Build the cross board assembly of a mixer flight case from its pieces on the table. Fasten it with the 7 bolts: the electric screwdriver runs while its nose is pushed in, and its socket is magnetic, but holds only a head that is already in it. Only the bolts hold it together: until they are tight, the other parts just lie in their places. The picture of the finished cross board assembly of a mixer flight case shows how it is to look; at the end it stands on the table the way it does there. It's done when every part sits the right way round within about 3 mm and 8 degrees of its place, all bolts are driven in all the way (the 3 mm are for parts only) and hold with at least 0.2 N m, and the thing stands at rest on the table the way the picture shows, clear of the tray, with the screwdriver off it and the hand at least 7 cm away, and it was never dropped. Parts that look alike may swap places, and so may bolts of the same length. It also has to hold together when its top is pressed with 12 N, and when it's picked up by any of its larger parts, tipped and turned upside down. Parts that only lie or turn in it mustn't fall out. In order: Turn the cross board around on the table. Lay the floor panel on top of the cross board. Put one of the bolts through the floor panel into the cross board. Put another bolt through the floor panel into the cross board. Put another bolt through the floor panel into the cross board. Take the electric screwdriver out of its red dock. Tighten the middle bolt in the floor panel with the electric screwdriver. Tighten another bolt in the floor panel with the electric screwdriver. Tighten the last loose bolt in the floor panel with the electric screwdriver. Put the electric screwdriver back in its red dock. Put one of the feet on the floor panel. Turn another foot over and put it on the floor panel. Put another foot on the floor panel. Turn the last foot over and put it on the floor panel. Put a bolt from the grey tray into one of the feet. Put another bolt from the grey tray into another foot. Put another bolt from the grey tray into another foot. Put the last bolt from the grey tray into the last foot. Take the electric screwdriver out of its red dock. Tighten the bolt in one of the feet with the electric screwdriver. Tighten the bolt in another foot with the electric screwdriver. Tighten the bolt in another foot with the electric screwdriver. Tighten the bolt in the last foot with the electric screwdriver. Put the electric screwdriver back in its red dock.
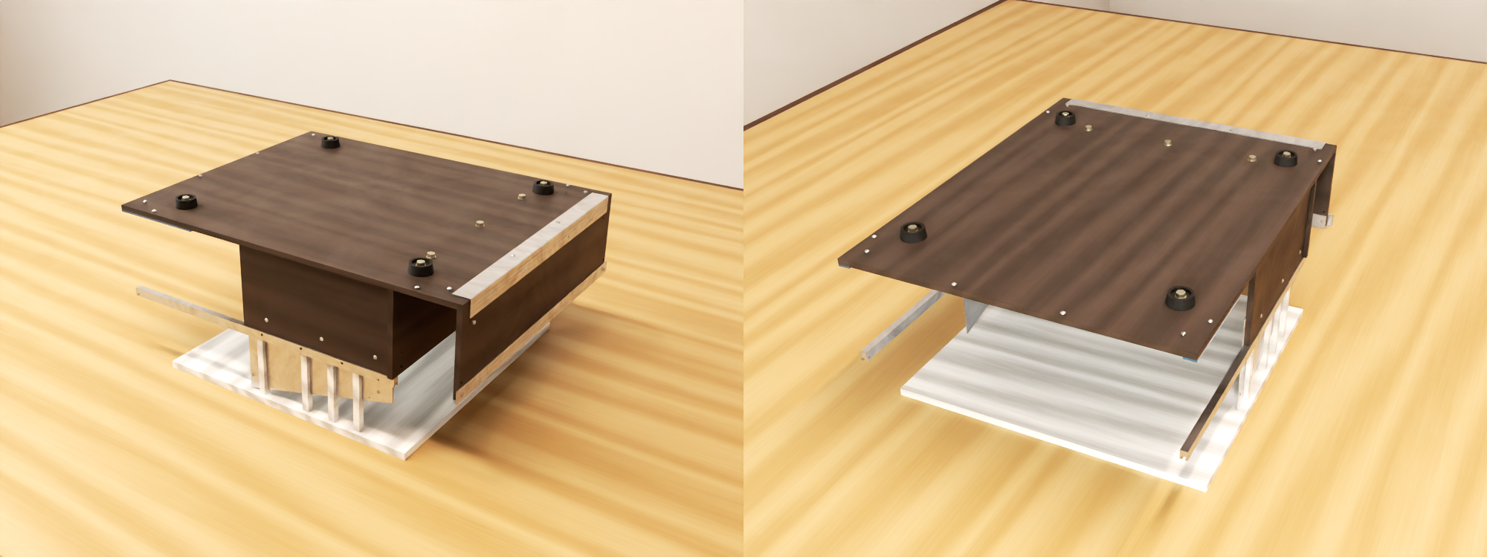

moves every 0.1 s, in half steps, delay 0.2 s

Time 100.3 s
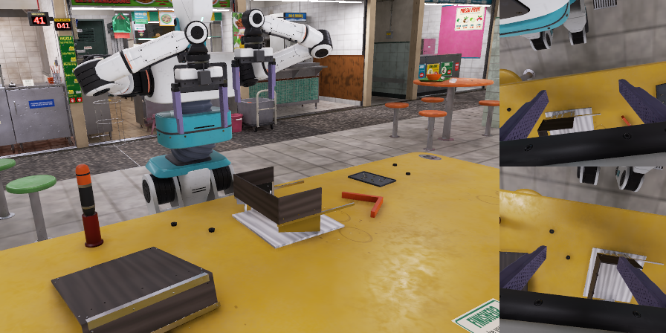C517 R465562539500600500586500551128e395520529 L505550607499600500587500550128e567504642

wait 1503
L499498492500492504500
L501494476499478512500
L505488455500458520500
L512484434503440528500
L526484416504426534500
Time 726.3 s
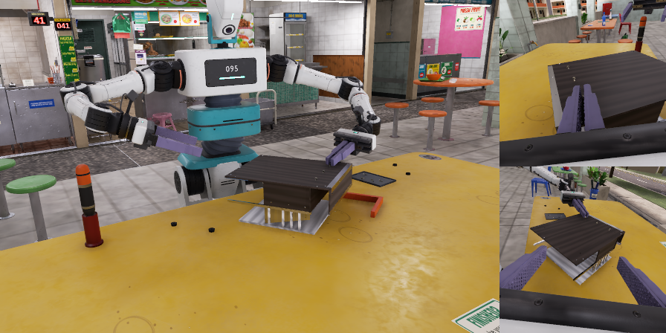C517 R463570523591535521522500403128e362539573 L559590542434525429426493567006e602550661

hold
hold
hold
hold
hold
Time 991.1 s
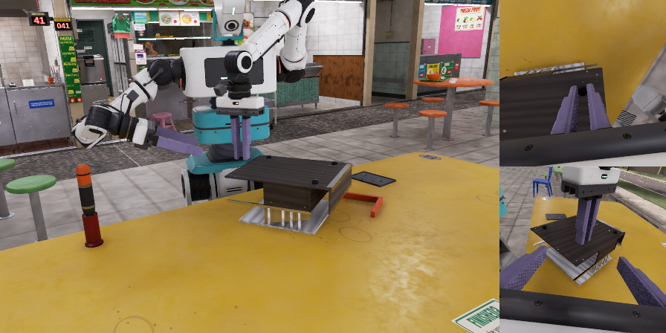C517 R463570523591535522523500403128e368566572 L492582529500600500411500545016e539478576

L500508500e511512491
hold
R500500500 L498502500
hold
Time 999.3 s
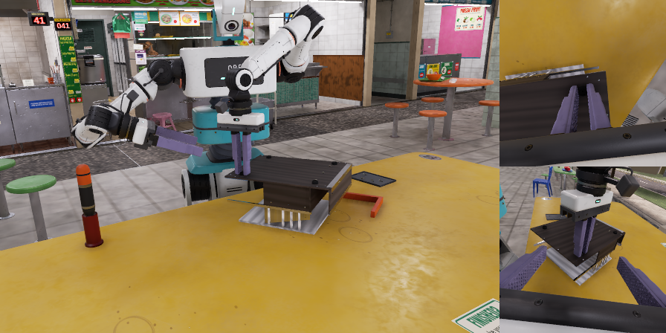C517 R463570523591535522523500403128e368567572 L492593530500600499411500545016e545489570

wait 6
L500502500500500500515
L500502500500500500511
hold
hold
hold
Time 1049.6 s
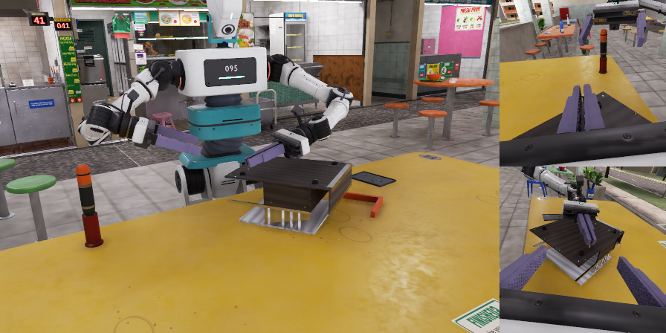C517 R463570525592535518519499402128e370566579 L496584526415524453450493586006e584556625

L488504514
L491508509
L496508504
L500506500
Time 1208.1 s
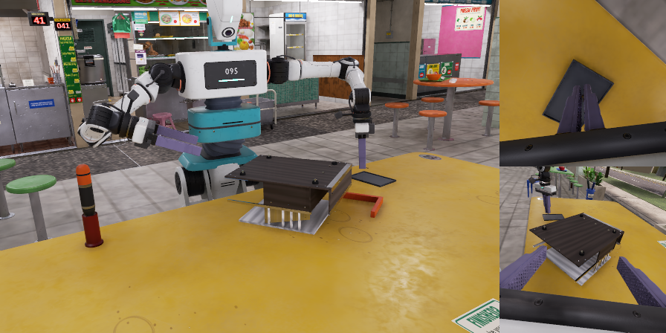C517 R463570525592535518519500402128e370567579 L605618615504600495524504597006e606532690

L463434426476468539500
L459430424477468541500
L461434424479470543500
L463438422481472545500
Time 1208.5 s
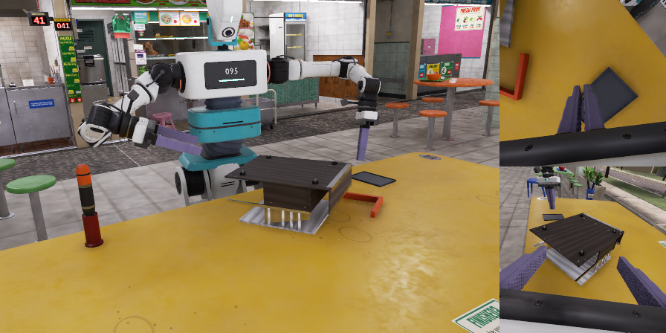C517 R463570525592535518519499402128e370567579 L598606602482596478500523597006e606531691

L465446422483472546500
L465452422485474546500e505498471
L462458416486476548500
L459466412488478548500
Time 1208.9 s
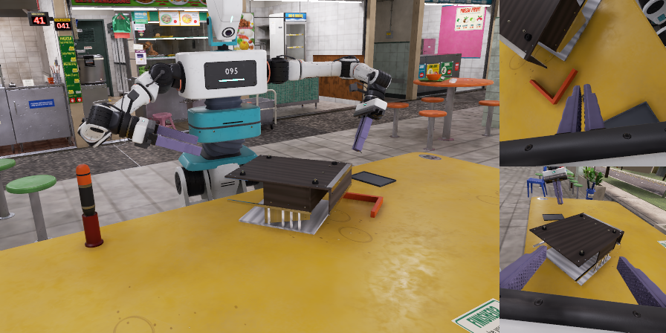C517 R463570525592535518519500402128e370567579 L590592585460582459470530590006e607531686

L457476412490480550500
L457482412492480551500
L462490414494484551500e499530438
L464498420493488547500
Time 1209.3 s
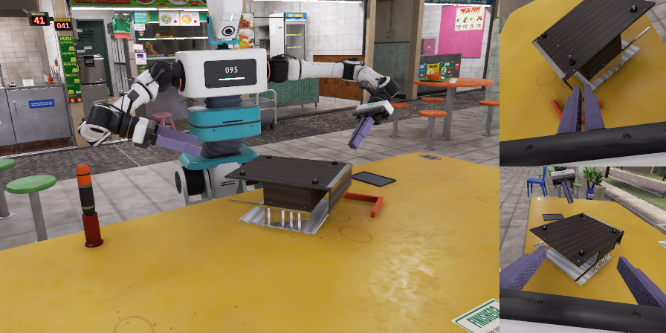C517 R463570525592535518519500402128e370567579 L581585566442559445446522581006e608533676

L474498433494490537500
L480498452497492529500
L486498467498496520500
L489498477500498514500
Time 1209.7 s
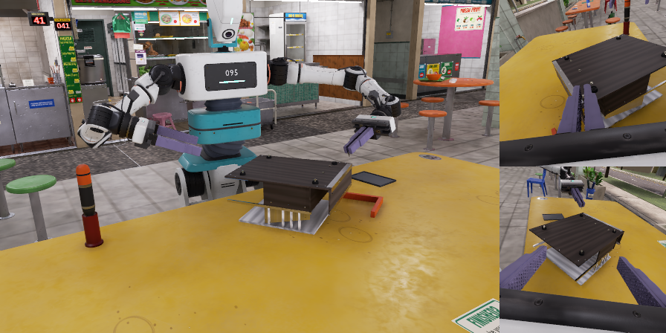C517 R463570525592535518519500402128e370568579 L574584549431535437434504575006e606540663

L492498483499498508500
L495500489499498506500
L497502492
L498502496500500504500
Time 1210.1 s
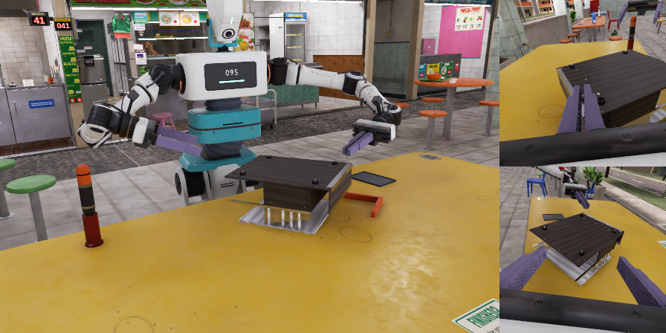C517 R463570525592535518519499402128e370568579 L571583544429527435432496573006e605544657

L500500498500500502500
L500500500
hold
hold
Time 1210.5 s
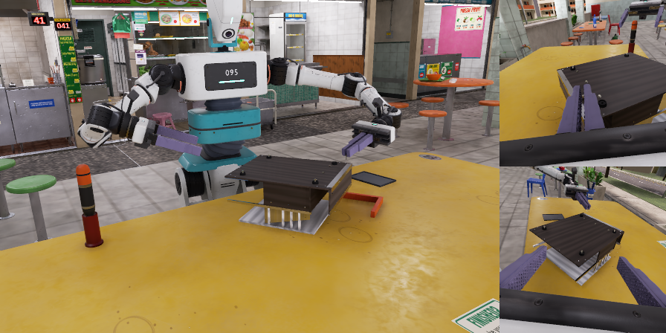C517 R463570525592535518519500402128e370568579 L571583542428524435432494573006e605545656

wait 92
L498500500
L489502507500502500500
L480502515500504502500
L474502517498506502500
L472504517498506502500
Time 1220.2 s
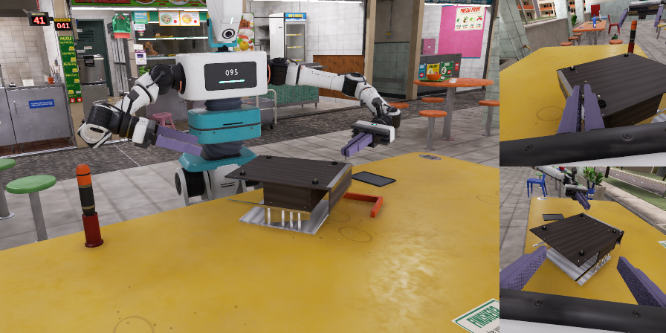C517 R463570525592535518519500402128e370568579 L570584543428524435432494573006e605545657

L476504517500506502500
L483504512500504502500
L491506507
L496508502
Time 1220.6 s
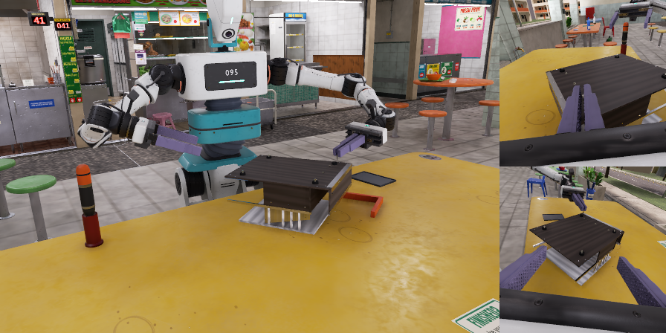C517 R463570525592535518519499402128e370568579 L564584547425523438435494576006e605546659

L498508502
L498506500
hold
L502502500
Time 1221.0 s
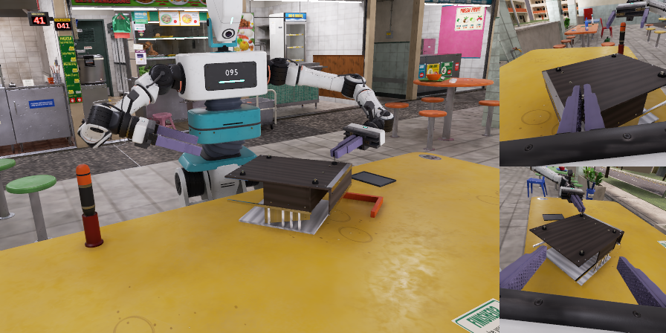C517 R463570525592535518519499402128e370568579 L563586548424523438436494576006e605547659

L502502500
hold
hold
hold
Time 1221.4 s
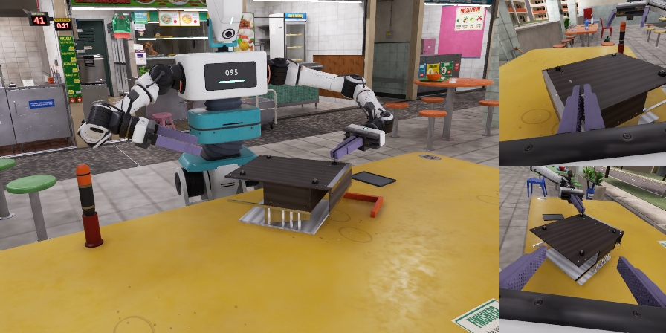C517 R463570525592535518519499402128e370568579 L563586548424522439436494576006e605547659

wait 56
L500502500
L500502498500498500500
L500502498
L500502500500496500500
hold
L500500500500498500500
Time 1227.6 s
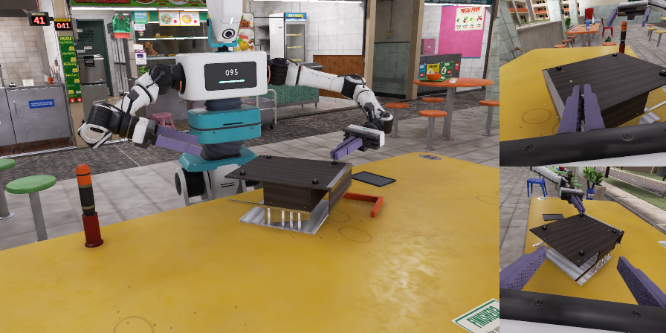C517 R463570525592535518519499402128e370568579 L563587547425523438435494576006e605547659

L500500500500498500500
L500502500500496500500
hold
L500500500500498500500
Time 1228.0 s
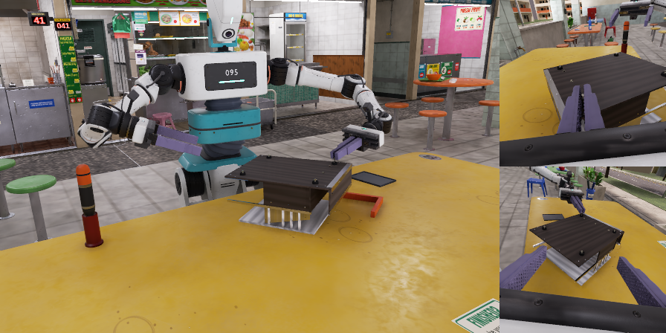C517 R463570525592535518519500402128e370568579 L563587547426523436434494574006e605547661

L500500500500498500500
L500500502500496500500
hold
L500502500500498500500
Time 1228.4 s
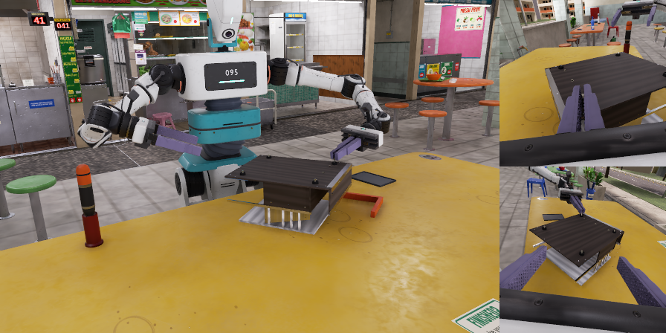C517 R463570525592535518519499402128e370568579 L563587547428523435432494573006e605547662

L500502498500498500500
L500500500500498500500
L500500500500496500500
hold
